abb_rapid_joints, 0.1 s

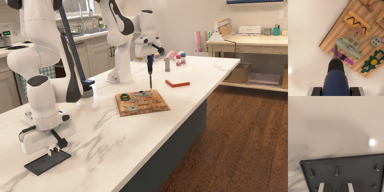R joints -12 19 -20 146 23 18 -40, 418 -622 54, 0 1 -100, -23 -97 -1, 10. L joints -6 -21 37 154 18 45 4, 403 166 228, 1 0 -100, -21 -98 0, 35. Camera 1167 -1151 567, -50 80 -35, 86 51 -6
T_ROB_R: MoveAbsJ [-12.0,19.2,-20.1,146.0,23.5,17.5,-39.9], vmax, fine, tool0;
T_ROB_R: g_MoveTo 9.6;
T_ROB_L: MoveAbsJ [-5.9,-21.5,37.0,154.2,18.0,44.6,4.3], vmax, fine, tool0;
T_ROB_L: g_MoveTo 34.5;

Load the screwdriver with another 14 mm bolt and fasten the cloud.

T_ROB_R: MoveAbsJ [-12.6,20.1,-19.2,146.0,24.4,16.1,-40.7], vmax, fine, tool0;
T_ROB_R: g_MoveTo 9.8;
T_ROB_L: MoveAbsJ [-5.8,-21.6,36.9,154.1,18.1,44.6,4.2], vmax, fine, tool0;
T_ROB_L: g_MoveTo 24.6;
